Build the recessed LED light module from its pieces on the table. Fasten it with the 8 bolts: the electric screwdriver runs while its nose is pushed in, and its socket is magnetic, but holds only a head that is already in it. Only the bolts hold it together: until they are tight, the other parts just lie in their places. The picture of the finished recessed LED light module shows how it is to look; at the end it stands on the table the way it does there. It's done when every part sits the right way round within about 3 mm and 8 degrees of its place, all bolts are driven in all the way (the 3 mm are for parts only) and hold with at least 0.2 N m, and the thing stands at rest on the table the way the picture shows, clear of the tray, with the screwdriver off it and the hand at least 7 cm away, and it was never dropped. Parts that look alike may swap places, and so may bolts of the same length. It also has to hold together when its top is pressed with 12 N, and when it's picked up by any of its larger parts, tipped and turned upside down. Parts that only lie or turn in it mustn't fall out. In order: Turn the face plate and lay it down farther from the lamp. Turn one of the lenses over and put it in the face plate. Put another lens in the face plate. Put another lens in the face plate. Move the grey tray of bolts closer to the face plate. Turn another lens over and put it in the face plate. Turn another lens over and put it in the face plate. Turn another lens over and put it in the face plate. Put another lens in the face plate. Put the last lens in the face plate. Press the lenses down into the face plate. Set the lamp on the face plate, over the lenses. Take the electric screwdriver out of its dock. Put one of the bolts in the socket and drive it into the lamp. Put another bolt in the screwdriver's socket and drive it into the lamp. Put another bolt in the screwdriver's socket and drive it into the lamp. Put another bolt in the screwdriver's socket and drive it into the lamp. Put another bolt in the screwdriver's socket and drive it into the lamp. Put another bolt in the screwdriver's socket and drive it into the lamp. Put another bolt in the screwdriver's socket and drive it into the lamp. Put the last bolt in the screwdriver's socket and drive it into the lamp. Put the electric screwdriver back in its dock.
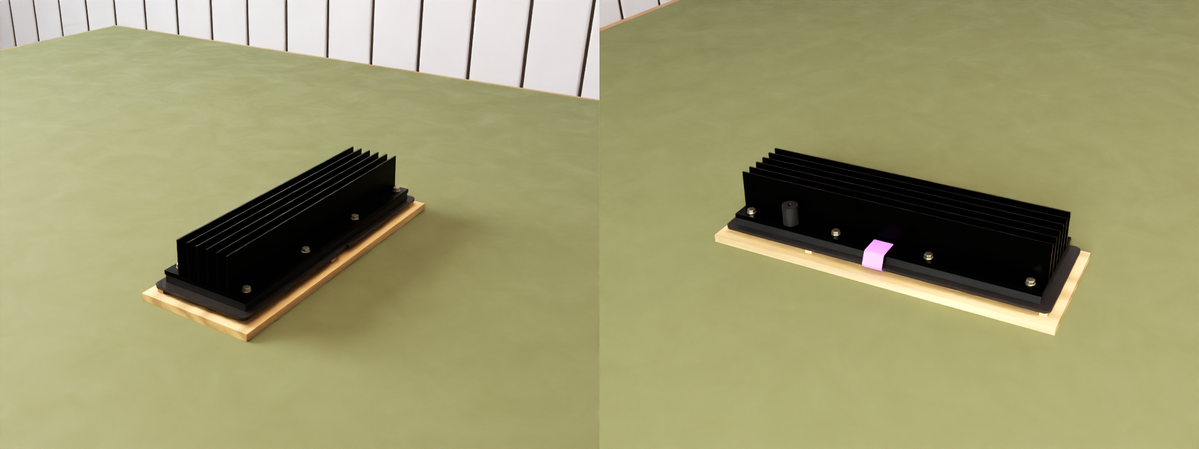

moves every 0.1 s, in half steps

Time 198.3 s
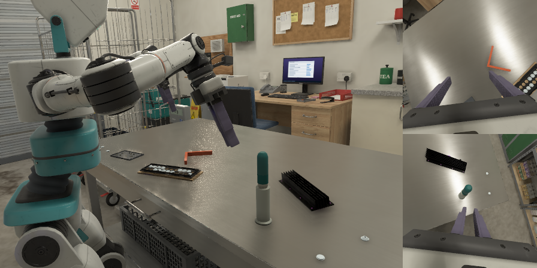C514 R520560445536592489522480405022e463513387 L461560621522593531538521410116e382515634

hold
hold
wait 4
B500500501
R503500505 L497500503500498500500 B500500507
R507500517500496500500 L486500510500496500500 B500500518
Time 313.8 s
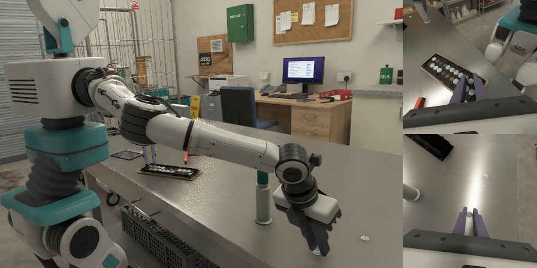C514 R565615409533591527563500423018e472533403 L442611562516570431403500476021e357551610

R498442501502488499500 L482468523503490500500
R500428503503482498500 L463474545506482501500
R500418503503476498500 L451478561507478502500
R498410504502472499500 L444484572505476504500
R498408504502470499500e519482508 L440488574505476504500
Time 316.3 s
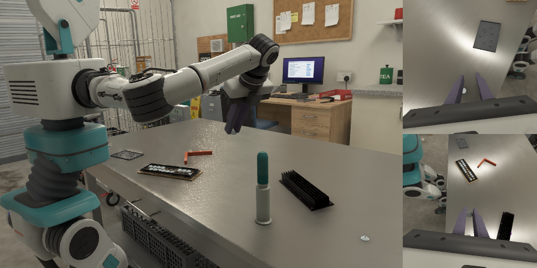C514 R520558475473583550588500547018e475522404 L362608662545589489479499402036e294530606

R445500581505472504500 L459522553503480508500
R447500579505472504500 L470518540502486506500
R448498578504472502500 L480512527502490503500
R447498577502472503500 L486508515501494502500
R447498577502474503500
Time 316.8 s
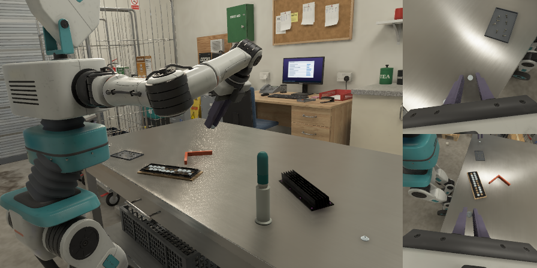C514 R505558497458581542572501570018e485521411 L356612670543590495489499401036e296532607

R448498578504474502500
R448498578504472502500
R449498575502472503500
R452500576502474503500
R450502577502474503500e545492571
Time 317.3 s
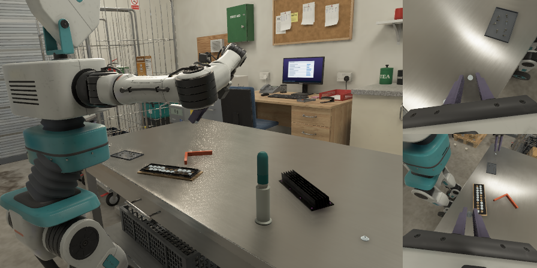C514 R491557519446579531551501586018e499520427 L356612670542590495489499401036e296532607

R447504577502474503500
R449504575502472503500e539492583
R452504576504472505500 Le499506498
R455508573502472503500e529498596
R456524568502468503500 L500500500e497504500
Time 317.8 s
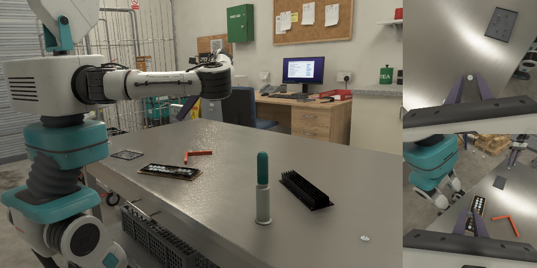C514 R478559538438576517528501596018e510519453 L356612669542590495489499401036e297531607

R461542559502466503500e514504596
R471562544501466504500 Le497506500
R482574533502466503500e501520579
R490588520501468504500
R497586510502470503500
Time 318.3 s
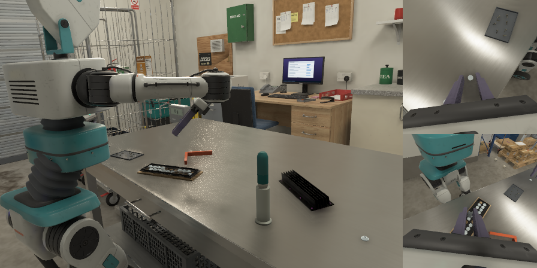C514 R471576549432573496495501600018e511525477 L356612670542590495489499401036e297532607

R497592500501470502500
R499590498501472502500
R500586497498474501500
R503580498498476501500
R503566498500480500500e482522543
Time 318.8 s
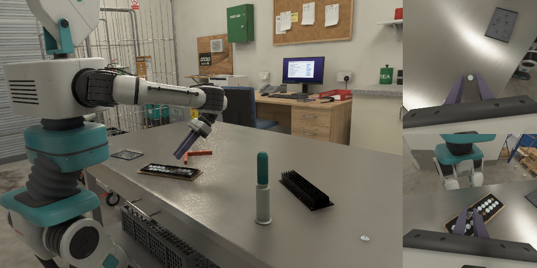C514 R471601549433571477468500595018e507537491 L356612670542590495489499401036e297532607

R500550497500484500500
R499532498500490500500
R498520501500494500500
hold
R500502500
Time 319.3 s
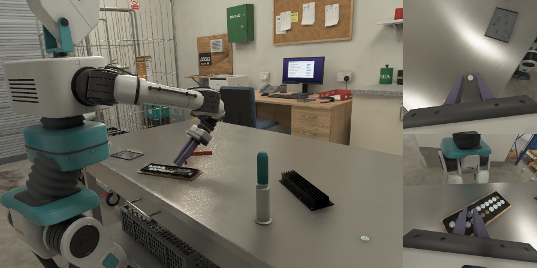C514 R471609549435570471459500591018e504540497 L356612670542590495489499401036e297531607

hold
hold
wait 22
R499500498
R492506496
R485512494
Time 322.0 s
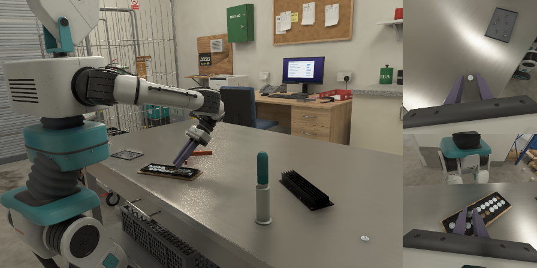C514 R469610548435571471460500591018e504540496 L356612670542590495489499401036e297531607

R485516494
R489518496
R494516499500502500500
R498512501
R503508500
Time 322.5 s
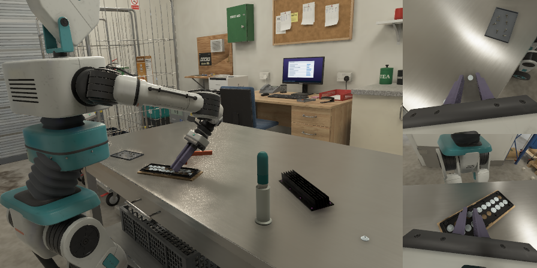C514 R467614547435571472460500592018e504542496 L356612670542590495489499401036e297531607

R504506502
R504504502
R504502502
R503502500
R503502500
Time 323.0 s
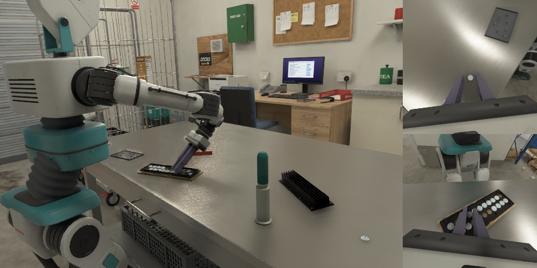C514 R468615548435571472460500592018e504542496 L356612670542590495489499401036e297531607

hold
R502500499500500500514
R502500499500500500504
hold
hold
hold
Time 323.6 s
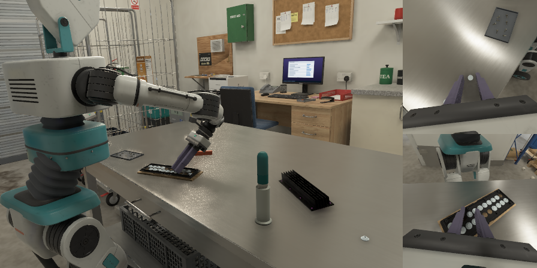C514 R469615548435570472460500592031e503542496 L356612670542590495489499401036e297531607

R500500500500500500496
hold
hold
hold
R498500501500500500496
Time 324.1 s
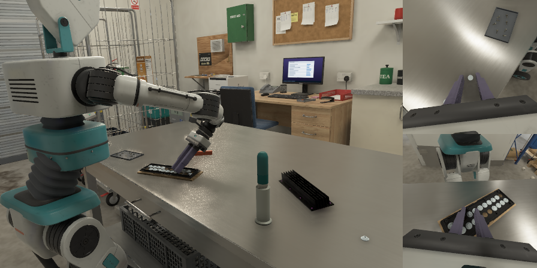C514 R469615548435570472461500592027e504542496 L356612670542590495489499401036e297531607

hold
R500500500500500500496
hold
hold
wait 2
R500500500500500500503
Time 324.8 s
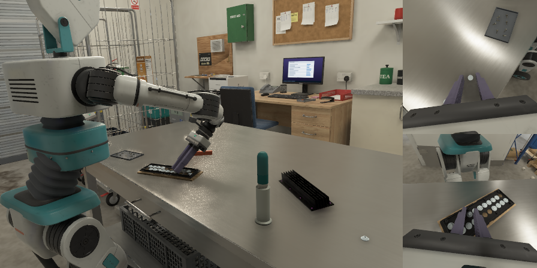C514 R469615548435570472461500592026e503542496 L356612670542590495489499401036e297531607

R500500500500500500503
R500500500500500500496
hold
hold
R500500500500500500506
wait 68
L500500500500498497503
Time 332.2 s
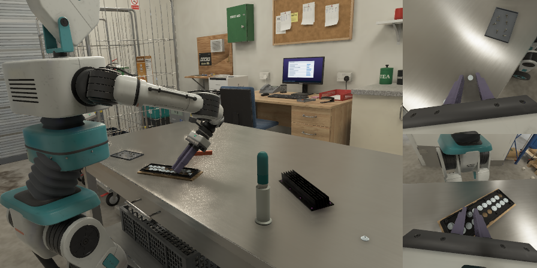C514 R469615548435570472461500592022e503542496 L356612670542590495489499401036e297531607

L500500500498494491500
L500502500498486481500
L502506499499474466500
L502506499501466454495
L501502502507464452500
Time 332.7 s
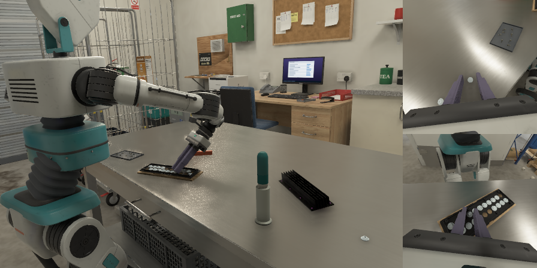C514 R469615548435570472461500592022e503542496 L357613669563577504507499400039e289532602

L501502502508466454500
L498502501508468457505
L498504501510470460500
L500504500511474467500
L498502501509482478500
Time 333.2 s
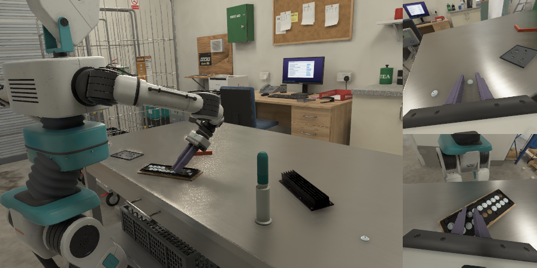C514 R469615548435570472461500592022e503542496 L357614669582550529534499406034e282533595

L498500501506490488500
hold
hold
hold
hold
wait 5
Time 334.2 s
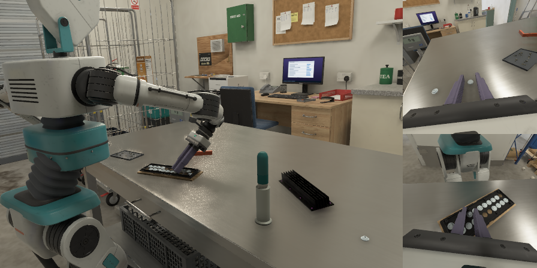C514 R469615548435570472461500592022e503542496 L356614669583542536540500408034e281534594

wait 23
L501504502
L504506502
L504508502
L502510503500498500500
L502510503
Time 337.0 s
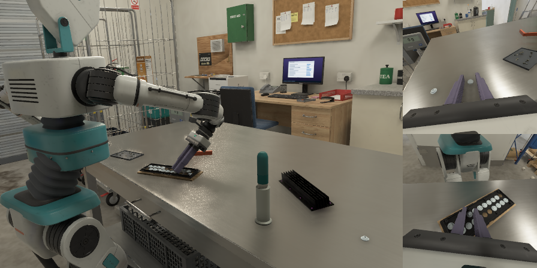C514 R469615548435570472461500592022e503542496 L357616670583542536540500408034e282535594

L502508503
L503506500
L502504499
L500504500
L498504501
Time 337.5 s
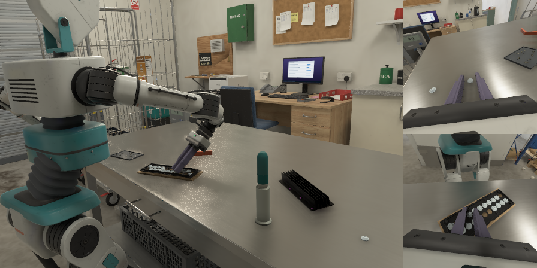C514 R469615548435570472461500592022e503542496 L358617670583542537540500409034e283537595

L500504500
L500504500
hold
L500504500
L500506500
L500508500
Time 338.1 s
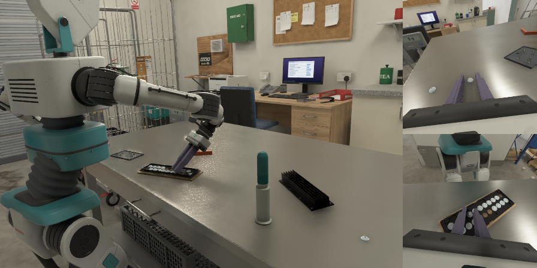C514 R469615548435570472461500592022e503542496 L358618670583541537540500409034e283537595

L500510500
L500502500
hold
L500502500500500500500
hold
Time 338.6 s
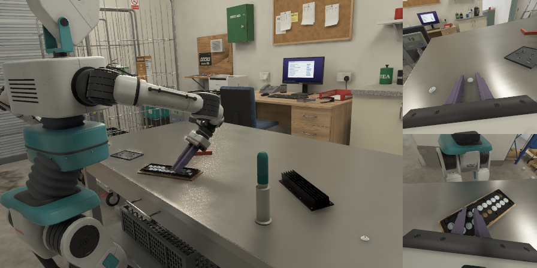C514 R469615548435570472461500592022e503542496 L358618670583541537540500409034e283537595

hold
hold
L500502500498500501496
hold
L500502500500500500496
L502502499500500500496
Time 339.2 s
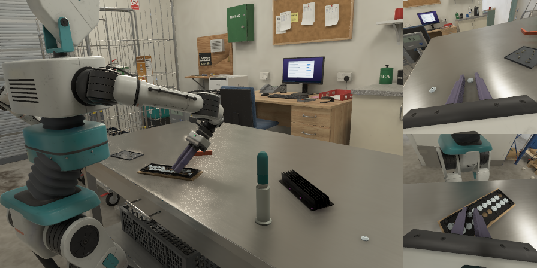C514 R469615548435570472461500592022e503542496 L357618670583541537541500409030e283537595

hold
L502502499500500500496
L502502499500502500496
L502502499500502500496
L500502500498500501496
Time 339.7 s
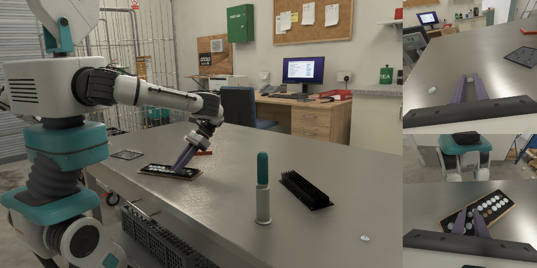C514 R469615548435570472461500592022e503542496 L358618670583541536540500408021e283538595

L500502500498500501496
L500502500500500500496
L502502499500500500496
hold
L502502499500500500496
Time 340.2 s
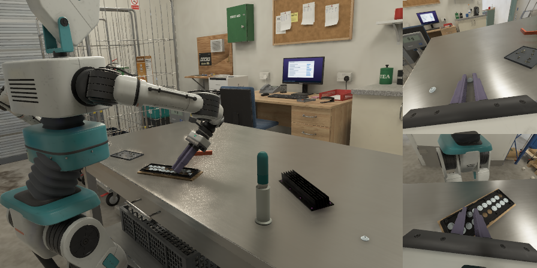C514 R469615548435570472461500592022e503542496 L357618670583542537540500408018e283537595

L502502499500500500505
hold
hold
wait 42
L500498500
L500486497
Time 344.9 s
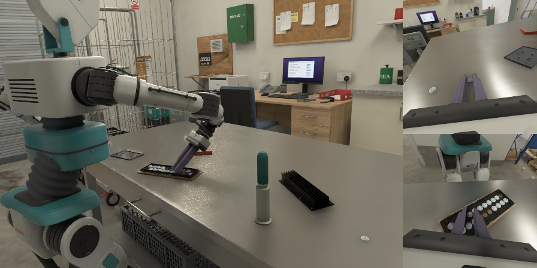C514 R469615548435570472461500592022e503542496 L358618670583542536540500408017e283537595

L502476499496504505500
L504474499492516519500
L503480500488526531500
L500492500489530538500
L500504500491532542500
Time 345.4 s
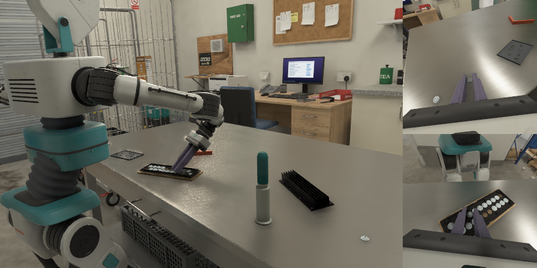C514 R469615548435570472460500592022e503542496 L358613670576564516521500402017e284532597

L500508497493534548500
L500508497495536556500
L499506498497540567500
L498508497503540575500e577486553
L498510497508536578500
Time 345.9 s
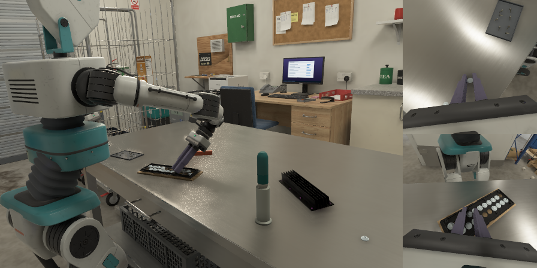C514 R469615548435570472460500592022e504543496 L358615669528596496485500401017e299531609

L498508497515530581500
L498508497519526583500
L499508498522520581500
L500510500523514575500
L499508498522510563500e608512512
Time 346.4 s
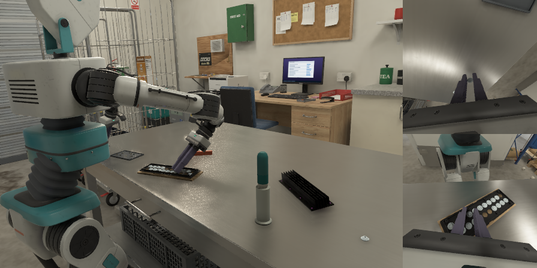C514 R469615548435570472460500592022e504543496 L357616670456589515467500406017e326530618

L499506498518508551500
L499506498512506533500
L499506498507502520500
L499502498503500510500
hold
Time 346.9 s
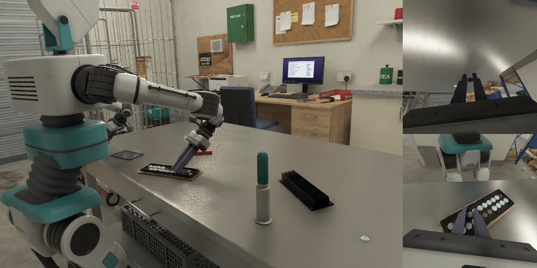C514 R469615548435570472461500592022e503542497 L357616670437574524465500406017e342534618

hold
hold
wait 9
L500504500
hold
L502504499
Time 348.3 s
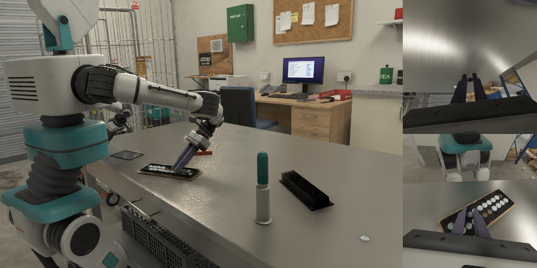C514 R469615548435570472461500592022e503542497 L357617669437574524465500406017e342534618

L502504499
L500506500
hold
L500504500
hold
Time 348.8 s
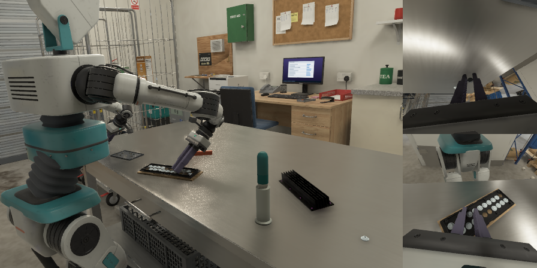C514 R469615548435570472461500592022e503542497 L357618669437574524465500406017e343535618

L500504500
L500506500
L500508500
L500500500
hold
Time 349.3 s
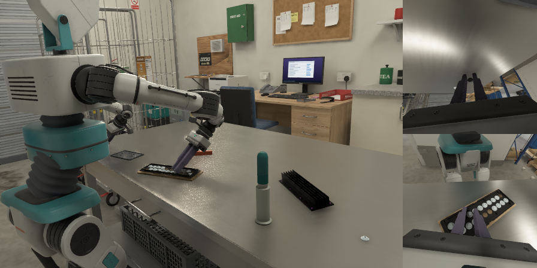C514 R469615548435570472461500592022e503542497 L357618669437574524465500407017e343535618

hold
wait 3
L500502500500500500515
L500502500500500500506
hold
hold
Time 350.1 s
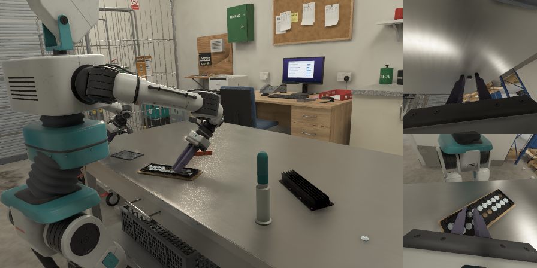C514 R469615548435570472461500592022e503541497 L357618669437574524465500406030e343535618

L500502503502500499496
L500502503500500500500
hold
hold
hold
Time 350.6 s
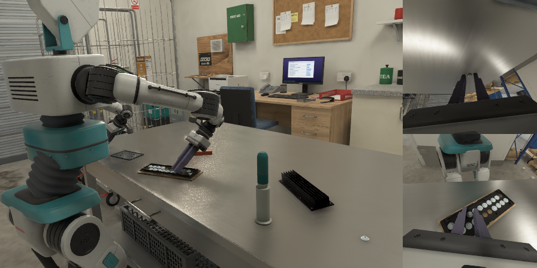C514 R469615548435570472461500592022e503542497 L357618669437574524464500407023e343535618

hold
L498502501500500500503
hold
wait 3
L498502501500500500503
L498502501500500500503
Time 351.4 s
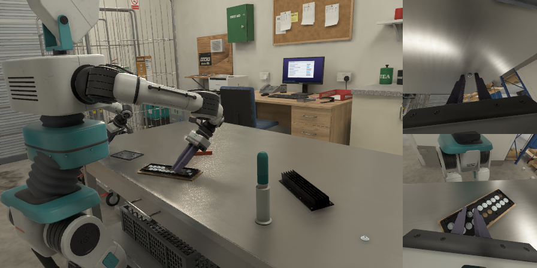C514 R469615548435570472461500592022e503542497 L357618669437574524464500407028e343535618

L498502501500500500495
hold
hold
L498502501500500500505
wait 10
L500500500
L498492501
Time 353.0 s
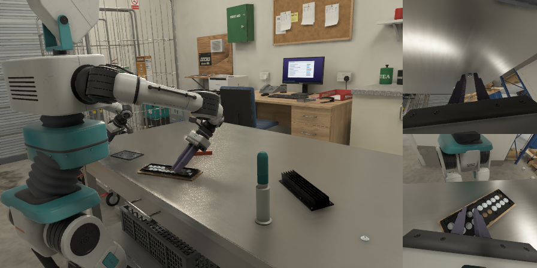C514 R469615548435570472461500592022e503542497 L357618669437574524464500407024e343535618

L498480501500500500512
L499468498498498494500
L499464498494496485500
L500476500488492467500
L502494499482488446500
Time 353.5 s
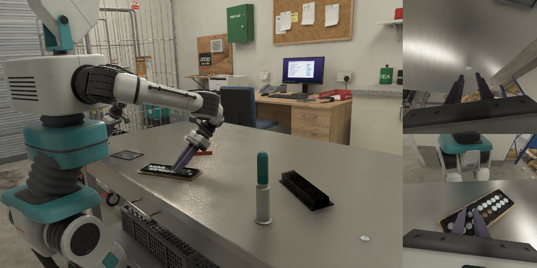C514 R469615548435570472461500592022e503542497 L357611669452586516468500405036e333529619

L502502499479484431500
L504504499478482424500
L504504499480484423500
L500502500484484425500
L498500501490486436500
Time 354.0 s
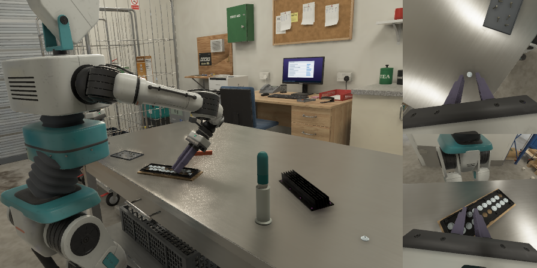C514 R469615548435570472461500592022e503542497 L357612669518598497484500401036e305528612

L500498503493488448500
L498498501495492464500
L497500500496494478500
L500502500499496488500
hold
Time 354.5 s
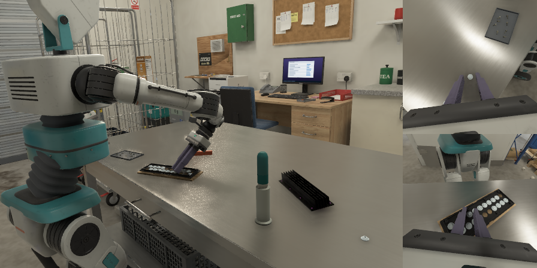C514 R469615548435570472461500592022e503542497 L357612669542591496489500401036e297530607

L500500500
hold
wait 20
L500502500
L502504499
L504506499
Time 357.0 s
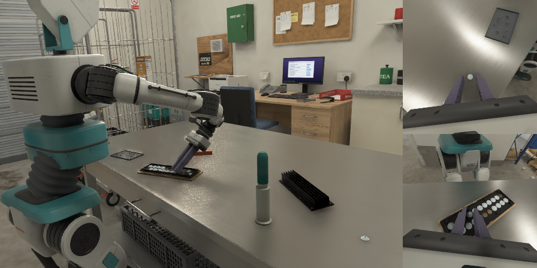C514 R469615548435570472461500592022e503542497 L358612669542591496490500401036e297530607

L504508499
L504510499
L506510501
L506510501
L504510499
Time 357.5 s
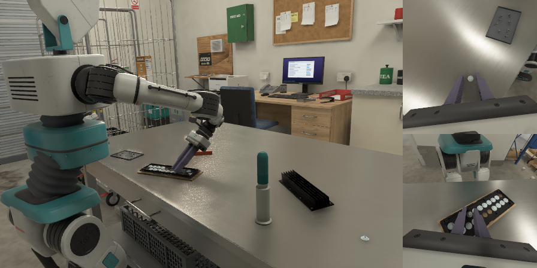C514 R469615548435570472461500592022e503542497 L359615669542591496490500401036e298531608

L504510499
L506510501500502500500
L506510501
L506510501
L503508500
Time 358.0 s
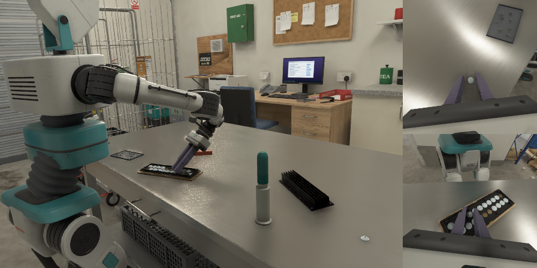C514 R469615548435570472461500592022e503542497 L361618669542591495489500401036e300533608

L502508499
hold
L500504500
L500504500
L502504499
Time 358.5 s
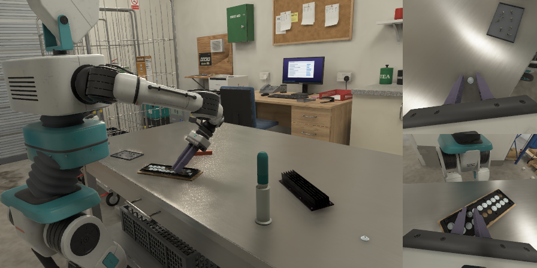C514 R469615548435570472461500592022e503542497 L361619669542591495489500401036e300533609

L502504499
hold
L500506500
L500508500
L500500500
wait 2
